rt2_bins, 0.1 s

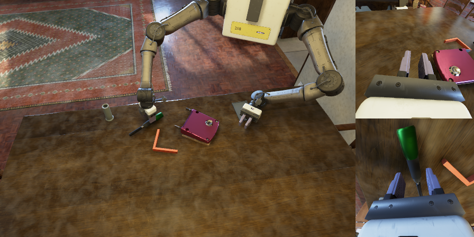R 609 -392 63, -2 1 -100, 49 87 0, 50. L 524 109 128, 95 -25 -21, -25 -97 0, 22. Base. Camera 1345 86 1095, -59 -24 -77, -37 93 -1

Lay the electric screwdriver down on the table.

1 128 128 128 128 128 128 119 128 128 128 128 128 128 196 128 128 128
